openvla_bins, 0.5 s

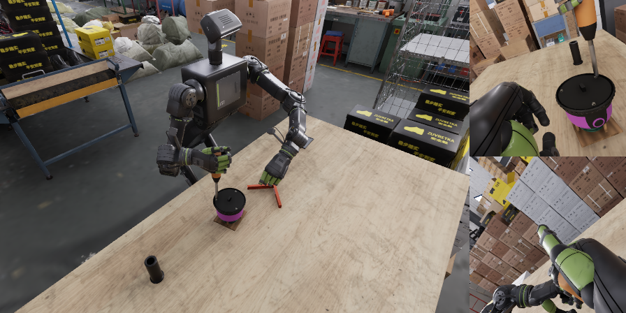R -14 -22 902, 84 -32 44, 54 53 -65, 0, tips 66 95 79, 22 48 81, 5 44 81, -11 42 80, -29 51 80. L 108 104 1022, -41 75 52, 42 -35 84, 2, tips 17 -35 106, 18 -59 108, 7 -43 74, -10 -40 66, -21 -39 59. Base. Camera 884, -1 -77 -64

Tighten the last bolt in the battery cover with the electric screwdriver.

130 130 128 128 128 128 0 128 128 128 128 128 128 128 128 128 128 128 128 128 128 128 128 128 128 128 128 128 5 128 128 128 128 128 128 128 128 128 128 128 128 128 128 128 128 128 128
